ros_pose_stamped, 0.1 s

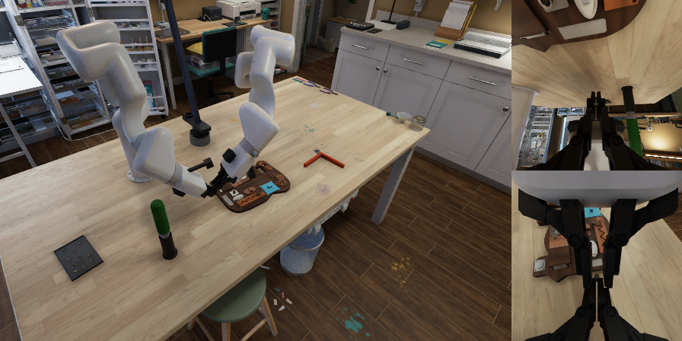R 429 -233 106, 21 67 -71, 95 -30 0, 2. L 442 -195 138, -21 -68 -71, 96 -30 0, 12. Camera 1099 -630 826, -57 53 -63, 66 75 2
right_pose: {position: {x: 0.4289, y: -0.2331, z: 0.1064}, orientation: {x: -0.746, y: -0.547, z: -0.305, w: 0.227}}
right_gripper: {position: 0.0019}
left_pose: {position: {x: 0.4420, y: -0.1946, z: 0.1377}, orientation: {x: 0.743, y: 0.549, z: -0.309, w: 0.227}}
left_gripper: {position: 0.0124}

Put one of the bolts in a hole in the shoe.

right_pose: {position: {x: 0.4289, y: -0.2331, z: 0.1065}, orientation: {x: -0.746, y: -0.547, z: -0.305, w: 0.227}}
right_gripper: {position: 0.0000}
left_pose: {position: {x: 0.4414, y: -0.1955, z: 0.1357}, orientation: {x: 0.743, y: 0.548, z: -0.309, w: 0.227}}
